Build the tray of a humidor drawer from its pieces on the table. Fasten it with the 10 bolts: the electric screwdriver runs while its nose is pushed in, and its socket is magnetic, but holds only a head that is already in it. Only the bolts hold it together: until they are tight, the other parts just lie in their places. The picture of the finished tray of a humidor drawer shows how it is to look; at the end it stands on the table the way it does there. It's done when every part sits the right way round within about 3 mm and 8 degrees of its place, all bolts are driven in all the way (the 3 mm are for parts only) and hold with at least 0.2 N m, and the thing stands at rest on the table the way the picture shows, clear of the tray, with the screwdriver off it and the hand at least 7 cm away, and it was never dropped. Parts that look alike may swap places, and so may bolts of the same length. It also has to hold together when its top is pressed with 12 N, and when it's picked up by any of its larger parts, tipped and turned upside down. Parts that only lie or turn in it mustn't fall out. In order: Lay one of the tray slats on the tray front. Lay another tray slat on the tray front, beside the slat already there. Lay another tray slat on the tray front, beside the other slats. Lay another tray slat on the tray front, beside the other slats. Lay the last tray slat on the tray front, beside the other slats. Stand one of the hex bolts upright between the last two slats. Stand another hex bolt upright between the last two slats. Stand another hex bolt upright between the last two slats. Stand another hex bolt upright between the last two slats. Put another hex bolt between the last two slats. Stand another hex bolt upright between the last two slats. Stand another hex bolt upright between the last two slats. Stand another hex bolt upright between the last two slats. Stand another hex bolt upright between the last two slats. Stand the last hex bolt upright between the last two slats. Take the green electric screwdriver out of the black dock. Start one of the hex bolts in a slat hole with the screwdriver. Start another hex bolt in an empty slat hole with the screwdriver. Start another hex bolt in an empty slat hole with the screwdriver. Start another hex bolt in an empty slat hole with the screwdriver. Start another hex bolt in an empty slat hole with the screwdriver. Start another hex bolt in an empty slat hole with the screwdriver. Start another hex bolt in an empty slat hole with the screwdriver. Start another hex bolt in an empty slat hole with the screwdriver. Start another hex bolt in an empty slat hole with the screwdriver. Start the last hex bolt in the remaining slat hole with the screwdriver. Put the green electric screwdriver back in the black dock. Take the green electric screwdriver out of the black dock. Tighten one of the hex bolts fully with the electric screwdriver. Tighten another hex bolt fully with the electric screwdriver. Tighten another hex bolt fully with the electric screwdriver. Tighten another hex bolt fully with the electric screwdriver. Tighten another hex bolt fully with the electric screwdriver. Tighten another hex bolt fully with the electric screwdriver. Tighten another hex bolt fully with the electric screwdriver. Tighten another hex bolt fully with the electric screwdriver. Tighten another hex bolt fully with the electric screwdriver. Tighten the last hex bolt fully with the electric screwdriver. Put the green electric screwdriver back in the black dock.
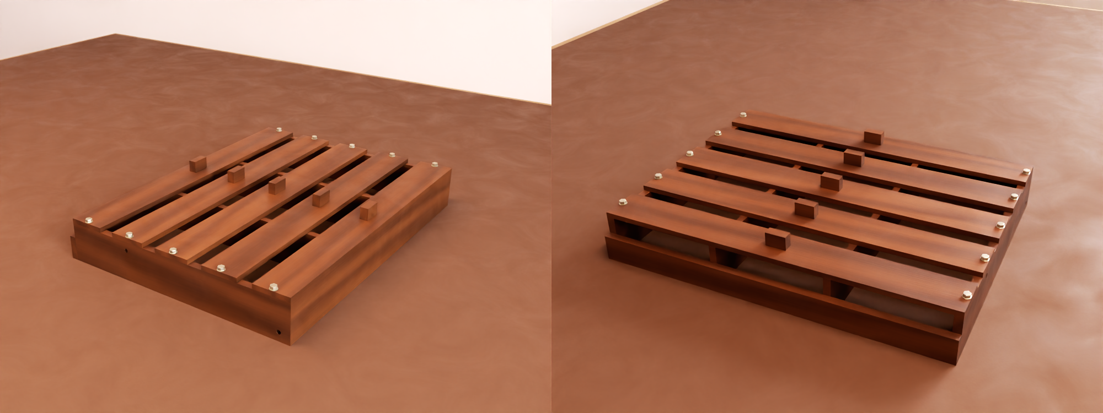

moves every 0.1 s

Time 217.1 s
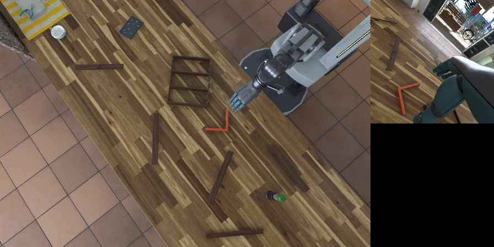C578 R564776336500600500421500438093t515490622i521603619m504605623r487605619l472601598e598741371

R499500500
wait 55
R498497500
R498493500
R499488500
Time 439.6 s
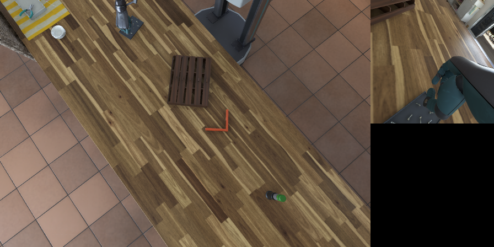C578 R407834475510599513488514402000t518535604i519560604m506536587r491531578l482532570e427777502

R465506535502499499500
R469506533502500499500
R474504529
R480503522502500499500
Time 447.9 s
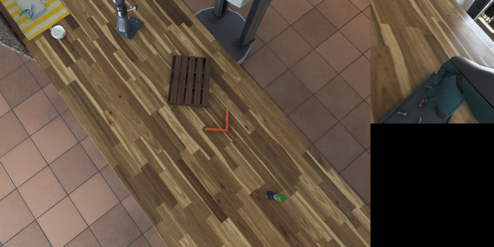C578 R406855479519597512472517405000t518535604i519560604m506536587r491531578l482532570e423795507

R503508498
R500506499
hold
hold
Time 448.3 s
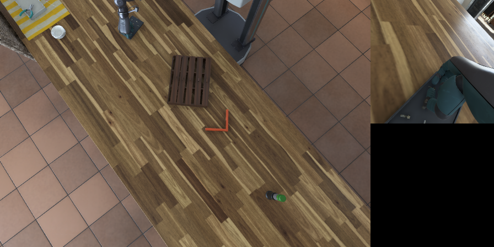C578 R407857479519597512472517406000t518535604i519560604m506536587r491531578l482532570e424797507

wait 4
R500501500
R500502500
R500503500
R500503500
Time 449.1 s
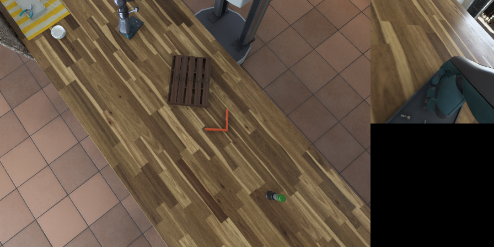C578 R407857479519597512472517406000t518535604i519560603m506536587r491531578l482532570e424797507

hold
Rt500502500i500499501
Rt500503499i500499500m500500499r500500499l501500500
R500502500t500504498i500497499m500498496r500499496l501499497
Rt500505498i500497499m500498496l502499496
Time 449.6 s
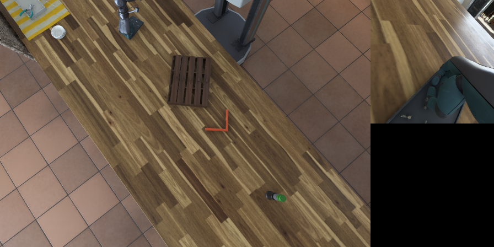C578 R407858479519597512472517406000t518538603i519557602m506535584r491531576l482531568e424798507

R499502500i500497499m500498496r500499496l502499496
Rt500503499i500498500m500498496r500499496l502499496
R500501500m500499496r500499496l501499496
R500502500t500502500i500499500m500499496r500499496l501499496
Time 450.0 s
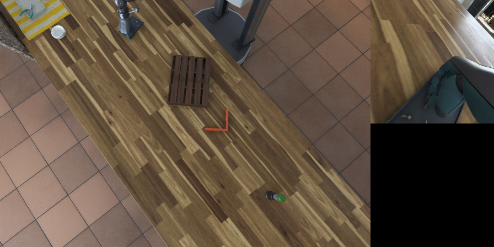C578 R407858479519597512472517406000t518542602i520554601m506533579r492529572l484530563e424798507

Ri500498500m500499496r500499496l500500498
Rm500499496r500499496l500501499
Rt500502500r500500496
Rm500500498l500501500
Rt500503500
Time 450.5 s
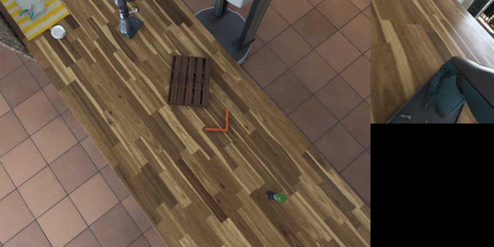C578 R407858479519597512472517406000t517542602i520553602m506533575r492529568l483531560e424798507

Rt501503500r500500497
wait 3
R499501500m500500499l501500500
R499499500
R499497499
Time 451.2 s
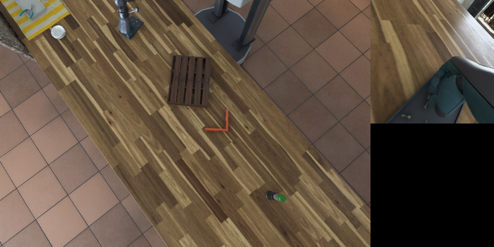C578 R407858479519597512472517406000t518543603i520554602m507533574r492529567l483531559e424798507

R500495499t500502499l500500501
R500493500m500500501r500501499l500500502
R500492500t500501499r500501500
R499495500m500500502
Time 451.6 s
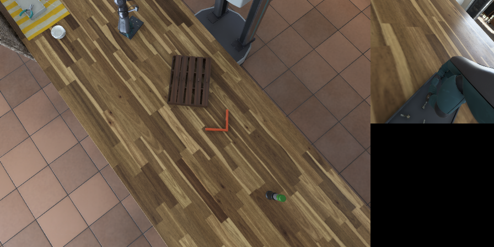C578 R407855479519597512472517406000t518543603i520554602m507533574r492529567l483531560e424795507

Rl501500502
hold
Rm500501501
Rr499500500
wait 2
Rr500500499
hold
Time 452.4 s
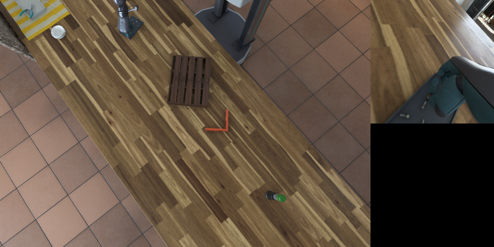C578 R407855479519597512472517406000t518543603i520554602m507533576r492530569l483531561e424795507

R501499498
R504498495500502500500
R507496491500504500500
R510495487500506500500
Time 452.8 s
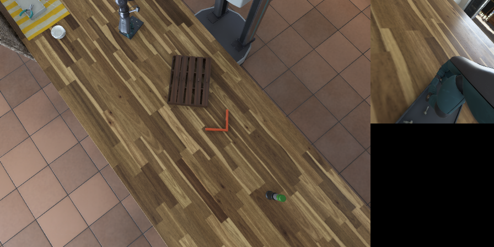C578 R409853476520597511468517407000t518543603i520554602m507533576r492530569l483531561e427794505

R514494482500507501500t500501500
R517493479500508501500
R520491474500510501500
R522489470500512501500
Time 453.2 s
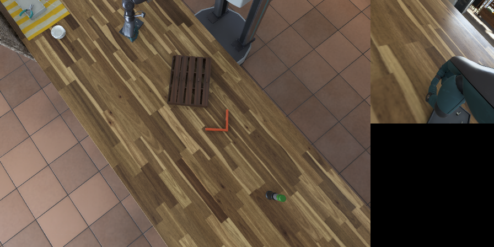C578 R417850467520598509456517412000t518543603i520554602m507533576r492530569l483531561e436791498

R525488466500513501500
R528487464501514501500
R529488463501515501500
R529490463500516501500
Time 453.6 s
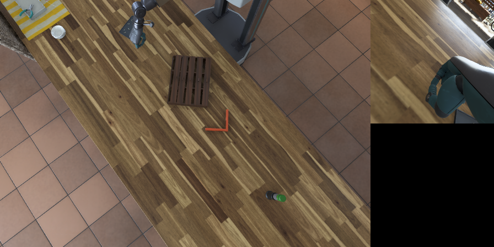C578 R429845451520598506438517424000t518543603i520554602m507533576r492530569l483531561e452786486

R529491462500516501500
R530490461501515501500
R530491461501515501500
R530494462501515501500
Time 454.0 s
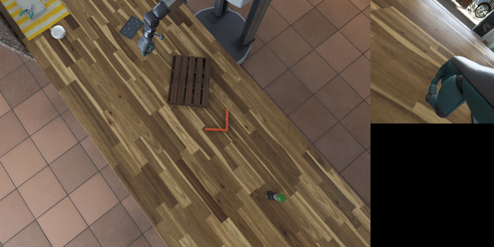C578 R442841435519598503422517440000t518543603i520554602m507533576r492530569l483531561e468782471

R531496462501515501500
R531496463501516501500
R530495463501516500500
R529494462501515500500
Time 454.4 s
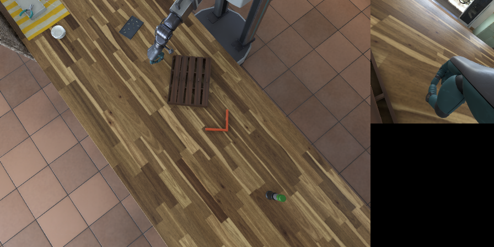C578 R455839419518598501410517459000t518543603i520554602m507533576r492530569l483531561e483780455

R530495461501515500500
R531497460501516500500
R531499460501516500500
R530500461501516500500
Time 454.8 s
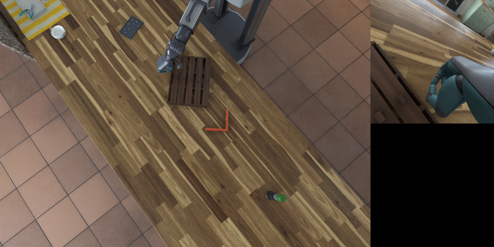C578 R469838401517598498403517482000t518543603i520554602m507533576r492530569l483531561e496779435

R529501463501515499500
R527502466501514499500
R523502471501512500500
R520503475501510500500
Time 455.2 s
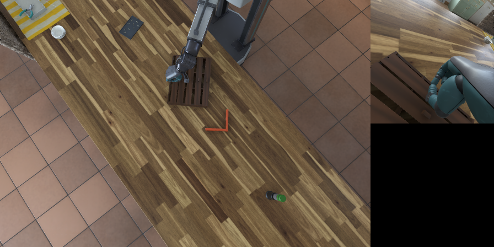C578 R480839388517599496401517501000t518543603i520554602m507533576r492530569l483531561e506780417

R514505481501508499500
R509510487501505499500
R504512493500503499500
R501511498
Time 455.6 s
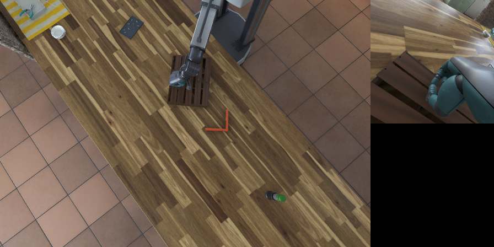C578 R484843383517598496402518509000t518543603i520554602m507533576r492530569l483531561e510783409

R500507500
hold
R499500500
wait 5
Rt499501499
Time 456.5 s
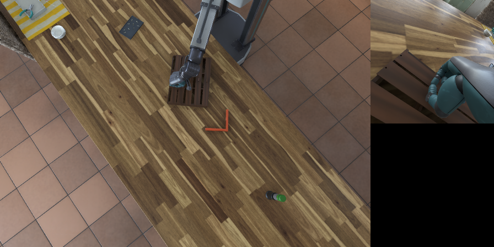C578 R484844383518598496402518508000t518543603i520554602m507533576r492530569l483531561e510785409

hold
hold
hold
hold
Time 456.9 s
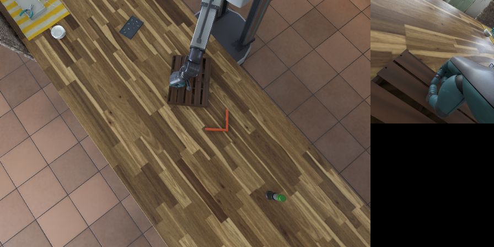C578 R484844383518598496402518508000t517543603i520554602m507533576r492530569l483531561e510785409

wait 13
Rt501501500
hold
hold
hold
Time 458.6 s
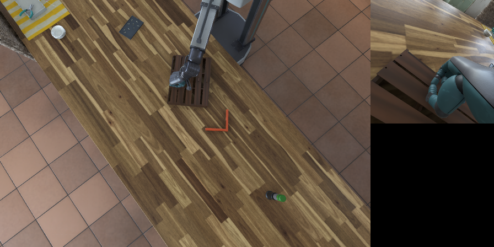C578 R484844383518598496402518508000t518543603i520554602m507533576r492530569l483531561e510785409

Rt500501499
R499500500t500502499i501498499
R498502496t500503498i501497498m500500498r500500497l501500500
R498503493m500499497r500500496l501500499
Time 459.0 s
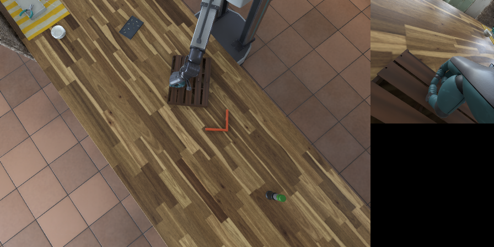C578 R484845382518598496402518508000t518543603i520554602m507533576r492530569l483531561e510785408

R498504492m500499496l501500498
R498504494r500500496
R498504498500500501500l500500499
R499504500m500500499
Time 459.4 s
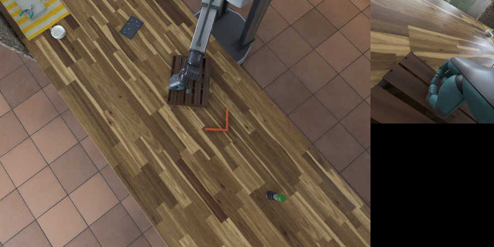C578 R483846379517598496402517509000t518543603i520554602m507533572r492530566l483530559e510787406

R499503500500500500500
R499501500
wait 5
R499499500
hold
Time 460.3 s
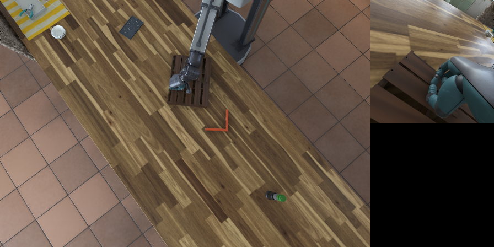C578 R483847379517598496402517509000t518543603i520554602m507533572r492530565l483530558e510788406

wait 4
Rt500502499
Rt500501499i500499499
Rt500499500i500501500r500500501
Rr499500500
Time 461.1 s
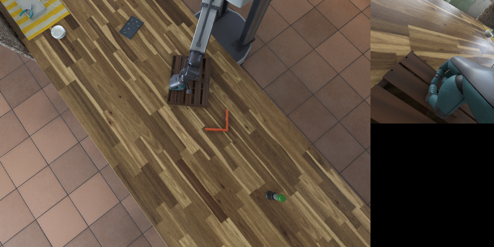C578 R483847379517598496402517509000t518543603i520554602m507533572r492530565l483530558e510787406

Rt500499500r500500499
Rt500497500i499503501m500501505r500500503l500500503
Rt500497501i499503501m500502509r500501507l500501505
Rt500497501m500502509r499501506l500500504
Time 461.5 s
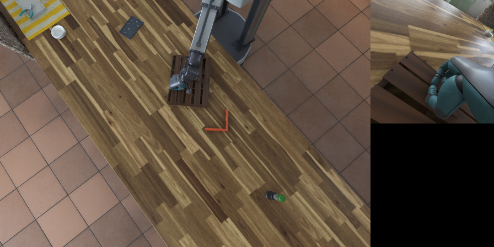C578 R483847379517598496402517509000t518540603i520557603m507533576r492530569l482531561e510787406

Rm500503505r499502505l500501508
R499498501m500501503r499501506l500501508
R499497501t500498501i500501501m500501503r500501503l500501503
R499494501t500497501i499502501r500500502l500501502
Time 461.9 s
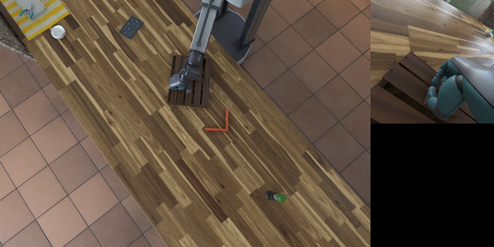C578 R483846379517598496402517509000t518538604i519558604m507535582r491531576l482531568e510787406

R499492503t500498500m500501503r500500501l500501502
R499492506t500498500i499502500
R500492507m499501502r500500501
R500493507i500501500m499500502
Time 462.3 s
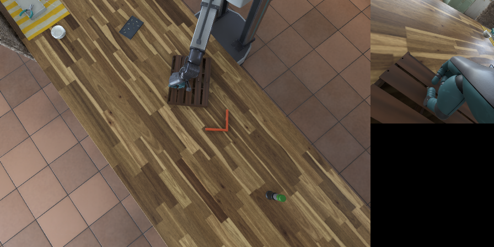C578 R483843381517598496402517509000t518536604i519560604m507536585r491532578l482532570e510784408

R500495506
Rm500500501
R500499501
hold
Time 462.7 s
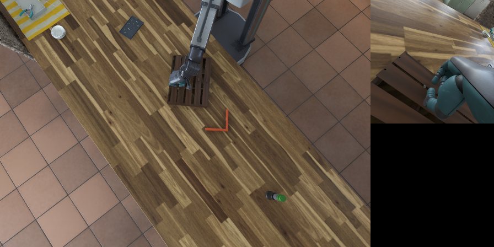C578 R484842383517598496402517509000t518535604i519560604m506536587r491532578l482532570e510783409

hold
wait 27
R496499505
R493498510500501500500
R488496517
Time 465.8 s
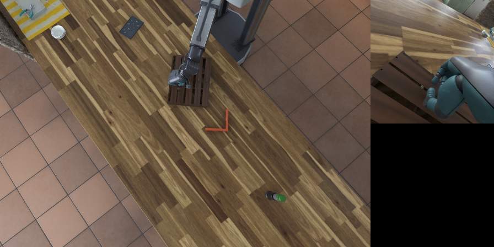C578 R482841385517598496402517509000t518535604i519560604m506537587r491532578l482532570e509783411

R483495523499502500500
R478494531
R475494537499502500500
R472495541498503500500
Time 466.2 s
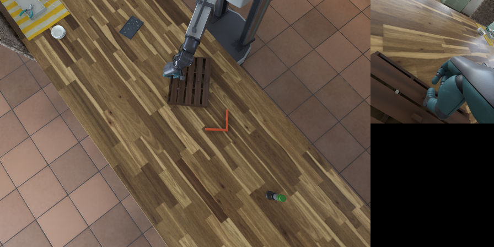C578 R474839397517598494402517511000t518535604i519560604m506537587r491532578l482532570e503780423

R471497543498503500500
R471498542499503501500
R471498542499503501500
R472498542
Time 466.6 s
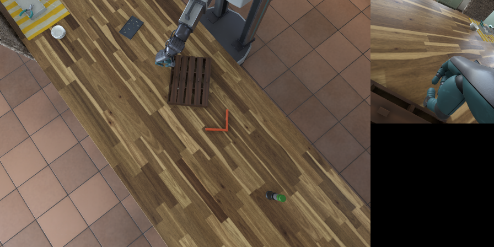C578 R462838415516598490403517515000t518535604i519560604m506537587r491532578l482532570e494779440

R472499542499502500500
R472501542499503500500
R472502541499503501500
R471502540499503501500
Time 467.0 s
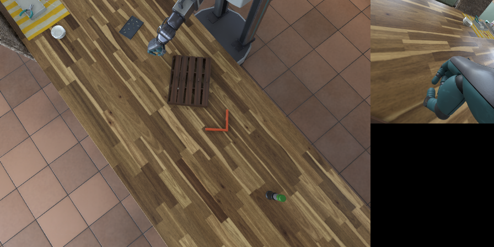C578 R450838432516598488403518518000t518535604i519560604m506537587r491532578l482532570e485779456

R471503540499503501500
R472504541499503501500
R472505541499503501500
R471506541499503500500
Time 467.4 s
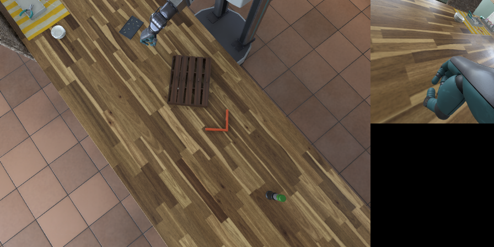C578 R438839450514598485404517521000t518535604i519560604m506537587r491532578l482532570e476780471

R471507541499502500500
R471507542499502501500
R471507542499503501500
R472508542499503501500
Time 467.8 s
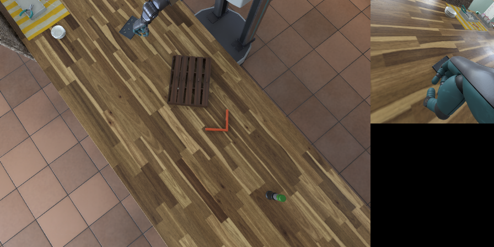C578 R426842467514597482405518524000t518535604i519560604m506537587r491532578l482532570e467783486

R473509541499503501500
R473510540499503501500
R474511538500503501500
R477513532500502501500
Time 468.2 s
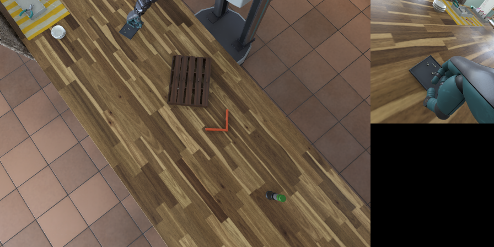C578 R415846484512597480406518528000t518535604i519560604m506537587r491532578l482532570e458786500

R482515524500502501500
R489515513
R495513503
R499509500500500500500
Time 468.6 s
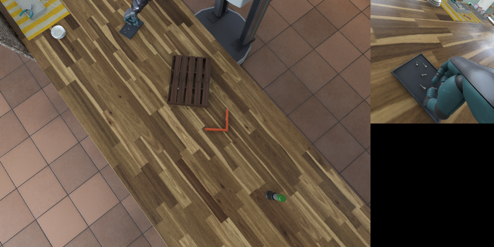C578 R410852491511597480406517529000t518535604i519560604m506537587r491532578l482532570e453792505

hold
hold
hold
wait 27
R499501498
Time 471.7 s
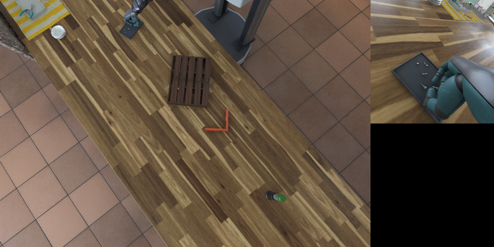C578 R410853491511597479406517529000t518535604i519560604m506537587r491532578l482532570e454792505

R498502495
R497504493
R497505492500501500500
R497506493
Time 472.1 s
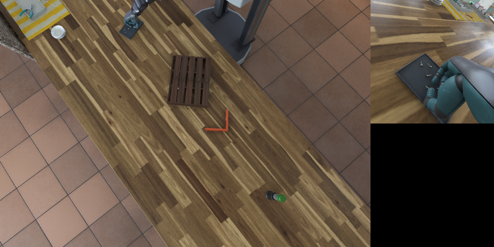C578 R409855488511597479406517530000t518535604i519560604m506537587r491532578l482532570e453794503

R498507496
R499507498
hold
hold
